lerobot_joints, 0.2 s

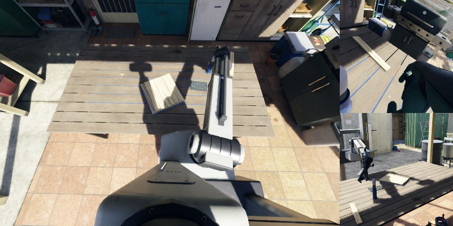R joints 13 82 129 -32 -64 85, 700 -233 146, 19 7 -98, 10 -99 -5, 25, tips 16 18 107, 16 78 105, 7 37 87, -9 31 78, -18 33 71. Torso joints 690. Base. Camera 10 172 884, 36 1 -93, 3 -100 0
{"j1.pos": 13.1, "j2.pos": 82.0, "j3.pos": 129.0, "j4.pos": -32.4, "j5.pos": -64.3, "j6.pos": 85.0, "grip.pos": 27, "thumb_x.pos": 15.9, "thumb_y.pos": 17.7, "thumb_z.pos": 106.6, "index_x.pos": 16.2, "index_y.pos": 78.4, "index_z.pos": 105.1, "middle_x.pos": 6.6, "middle_y.pos": 36.6, "middle_z.pos": 86.5, "ring_x.pos": -8.9, "ring_y.pos": 31.4, "ring_z.pos": 78.0, "little_x.pos": -18.4, "little_y.pos": 32.6, "little_z.pos": 71.1, "t1.pos": 690.2, "forward.pos": 0.0, "left.pos": 0.0, "turn_left.pos": 0.0}

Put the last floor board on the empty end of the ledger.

{"j1.pos": 15.8, "j2.pos": 82.1, "j3.pos": 160.5, "j4.pos": -32.8, "j5.pos": -62.8, "j6.pos": 88.2, "grip.pos": 27, "thumb_x.pos": 15.9, "thumb_y.pos": 18.2, "thumb_z.pos": 106.6, "index_x.pos": 16.7, "index_y.pos": 79.1, "index_z.pos": 105.6, "middle_x.pos": 6.6, "middle_y.pos": 35.9, "middle_z.pos": 86.0, "ring_x.pos": -9.2, "ring_y.pos": 31.3, "ring_z.pos": 77.8, "little_x.pos": -18.3, "little_y.pos": 32.7, "little_z.pos": 71.2, "t1.pos": 690.2, "forward.pos": 0.2, "left.pos": -0.3, "turn_left.pos": 0.0}
